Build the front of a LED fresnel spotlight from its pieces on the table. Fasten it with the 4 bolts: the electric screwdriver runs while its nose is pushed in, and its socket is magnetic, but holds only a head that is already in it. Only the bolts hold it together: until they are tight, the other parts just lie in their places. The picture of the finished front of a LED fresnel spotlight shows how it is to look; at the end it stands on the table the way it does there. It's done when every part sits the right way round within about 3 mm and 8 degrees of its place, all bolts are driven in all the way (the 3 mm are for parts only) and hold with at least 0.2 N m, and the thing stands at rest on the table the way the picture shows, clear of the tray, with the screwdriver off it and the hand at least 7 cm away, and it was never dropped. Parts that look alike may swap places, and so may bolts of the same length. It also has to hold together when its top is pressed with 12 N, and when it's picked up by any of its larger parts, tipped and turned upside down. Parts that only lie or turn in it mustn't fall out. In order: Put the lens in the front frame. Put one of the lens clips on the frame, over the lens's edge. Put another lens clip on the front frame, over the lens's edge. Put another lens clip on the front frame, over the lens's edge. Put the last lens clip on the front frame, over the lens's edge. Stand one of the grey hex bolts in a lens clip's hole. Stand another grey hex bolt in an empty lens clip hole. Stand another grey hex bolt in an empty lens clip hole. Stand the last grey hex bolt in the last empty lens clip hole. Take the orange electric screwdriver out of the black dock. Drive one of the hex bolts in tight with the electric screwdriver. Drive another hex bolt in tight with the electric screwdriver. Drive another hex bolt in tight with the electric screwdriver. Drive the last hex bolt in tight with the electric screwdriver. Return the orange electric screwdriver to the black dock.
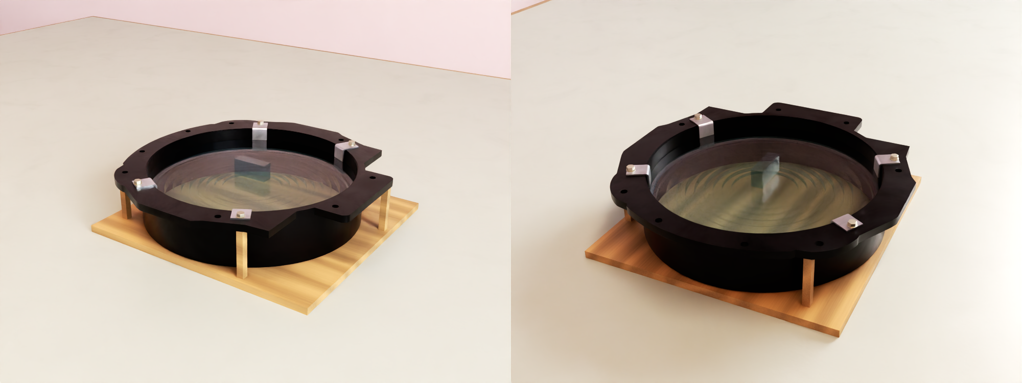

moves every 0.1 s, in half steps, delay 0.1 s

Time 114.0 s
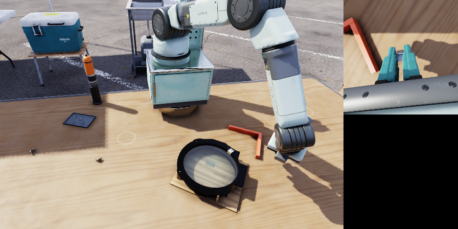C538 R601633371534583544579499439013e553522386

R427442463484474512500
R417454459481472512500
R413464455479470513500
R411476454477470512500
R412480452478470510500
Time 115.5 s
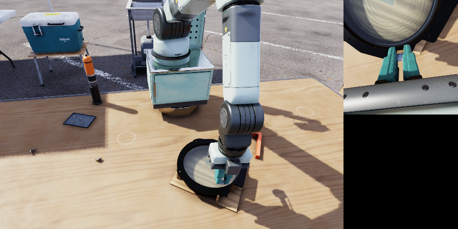C538 R542626339500600502600500506013e534502387

R497516498
hold
hold
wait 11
R500504500
R499506502
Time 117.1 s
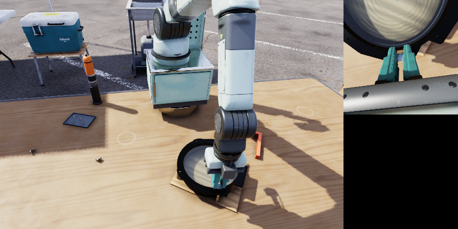C538 R540630338501600500600499508013e533504385

R499508502
R499508502499500502500
R500508500
R500508500
R501506498
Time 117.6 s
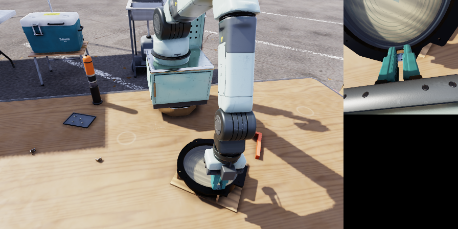C538 R539631338500600500600500508013e533506384

R501506498
R500506500
hold
R500502500
R500500500498500499514
